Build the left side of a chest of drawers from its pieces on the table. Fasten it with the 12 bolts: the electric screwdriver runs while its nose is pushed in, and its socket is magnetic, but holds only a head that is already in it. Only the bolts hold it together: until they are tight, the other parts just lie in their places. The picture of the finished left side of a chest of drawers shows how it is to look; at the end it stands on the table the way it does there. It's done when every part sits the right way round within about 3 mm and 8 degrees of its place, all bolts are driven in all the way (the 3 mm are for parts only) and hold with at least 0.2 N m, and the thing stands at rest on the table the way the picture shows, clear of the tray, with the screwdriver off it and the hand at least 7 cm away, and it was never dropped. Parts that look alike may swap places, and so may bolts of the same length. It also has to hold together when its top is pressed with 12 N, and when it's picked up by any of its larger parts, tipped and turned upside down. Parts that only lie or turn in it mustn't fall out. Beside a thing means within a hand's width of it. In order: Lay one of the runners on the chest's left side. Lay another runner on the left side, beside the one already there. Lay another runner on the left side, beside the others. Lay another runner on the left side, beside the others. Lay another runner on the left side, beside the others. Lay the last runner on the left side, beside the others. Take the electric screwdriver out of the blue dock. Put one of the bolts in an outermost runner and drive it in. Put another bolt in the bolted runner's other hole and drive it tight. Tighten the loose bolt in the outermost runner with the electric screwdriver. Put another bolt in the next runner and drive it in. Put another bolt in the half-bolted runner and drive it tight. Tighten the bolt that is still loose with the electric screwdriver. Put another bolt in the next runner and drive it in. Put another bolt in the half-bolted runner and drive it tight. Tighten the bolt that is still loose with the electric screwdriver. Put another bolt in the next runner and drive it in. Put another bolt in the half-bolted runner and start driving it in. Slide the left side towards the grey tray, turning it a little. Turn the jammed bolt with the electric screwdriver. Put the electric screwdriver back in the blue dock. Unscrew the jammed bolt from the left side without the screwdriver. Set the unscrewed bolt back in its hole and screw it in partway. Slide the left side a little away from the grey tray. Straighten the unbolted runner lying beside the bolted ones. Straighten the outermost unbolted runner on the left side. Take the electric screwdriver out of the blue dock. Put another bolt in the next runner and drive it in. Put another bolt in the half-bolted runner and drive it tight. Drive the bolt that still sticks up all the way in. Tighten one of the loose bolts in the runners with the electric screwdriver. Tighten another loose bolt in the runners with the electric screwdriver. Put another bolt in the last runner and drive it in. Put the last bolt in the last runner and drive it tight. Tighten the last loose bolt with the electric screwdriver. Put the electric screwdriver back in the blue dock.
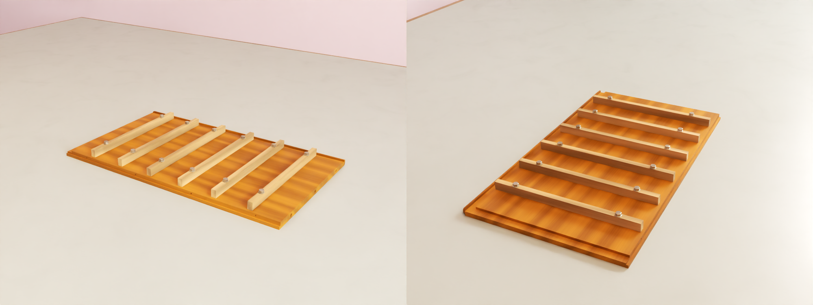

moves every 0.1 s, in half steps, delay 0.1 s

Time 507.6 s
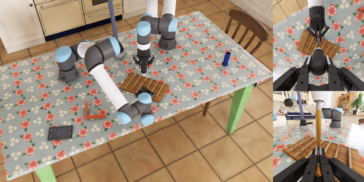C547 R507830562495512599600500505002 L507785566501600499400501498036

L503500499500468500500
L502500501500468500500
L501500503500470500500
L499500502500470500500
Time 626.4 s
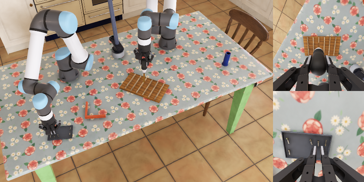C547 R368838483500600500402500481010 L507777566500600498411501546036

R501508498
R503510499
R502510501
R500510500
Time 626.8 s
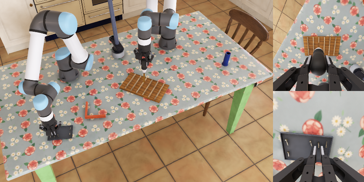C547 R369840482500600500402500481010 L507777566500600498411501545036

R500510500
R500512500
R500510500
R500506500
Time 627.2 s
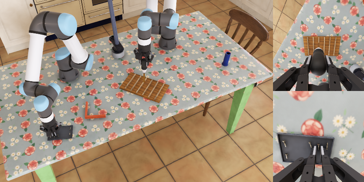C547 R369843482500600500402500481010 L507777566500600498411501545036

R500504500
hold
hold
R500502500
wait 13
R500502500500500500495
R500502500500500500495
R500502500500500500492
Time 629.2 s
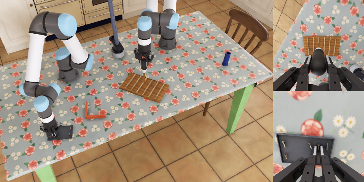C547 R369843482500600500402500481002 L507777566500600498411501545036

hold
hold
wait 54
R500498500
R500484500
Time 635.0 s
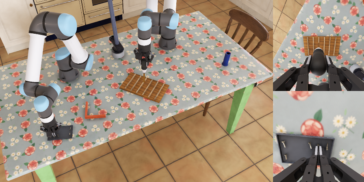C547 R369843482500600500402500481002 L507777566500600498411501545036

R502466501498498499500
R513446506496490500500
R527434514492482499500
R543426521488474497500
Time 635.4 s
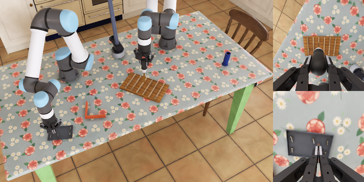C547 R371834483500600498403500476002 L507777566500600499411501545036

R558424528485466494500
R565426531484460491500
R566432533483456488500
R566438533481454487500
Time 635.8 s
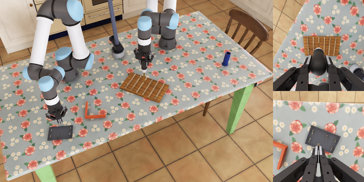C547 R383818490507599487413500451002 L507777566500600499411501545036

R564442533482454486500
R566446533484452482500
R570452535485450480500
R573462539488448477500
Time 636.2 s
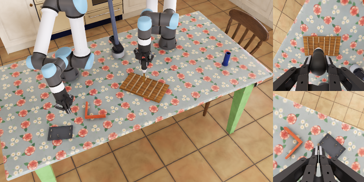C547 R398806497524595479435499424002 L507777566500600499411501545036

R573472539489448475500
R574482539492448474500
R576488540493448475500
R578494541494446473500
